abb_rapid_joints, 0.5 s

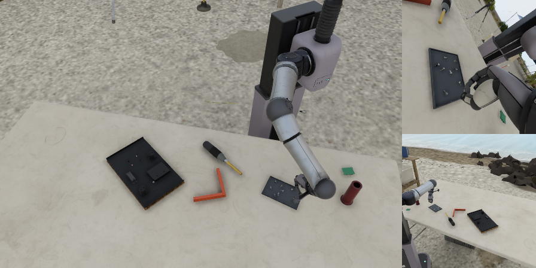R joints 102 49 43 70 130 92 24, 428 -316 56, -1 0 -100, -95 30 1, 0, tips 15 34 90, 16 45 91, 5 37 57, -9 34 51. Torso joints 741. Base. Camera 824 -924 1125, -59 29 -76, 45 89 -1
MoveAbsJ [102.1,48.6,43.2,69.9,130.0,92.1,24.2], vmax, fine, tool0;
g_MoveTo 0.0;
Set_thumb [14.8,33.8,89.8];
Set_index [15.8,45.1,91.0];
Set_middle [5.3,37.1,57.5];
Set_ring [-8.7,34.3,50.7];
Set_torso [741.4];
Set_base [0.0,0.0,0.0];

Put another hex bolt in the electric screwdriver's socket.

MoveAbsJ [102.4,48.9,43.1,70.5,129.9,91.9,24.4], vmax, fine, tool0;
Set_thumb [14.9,34.9,89.4];
Set_index [15.8,44.2,90.5];
Set_middle [5.3,37.1,57.7];
Set_ring [-8.7,34.2,50.8];
Set_base [-9.3,10.3,-3.7];
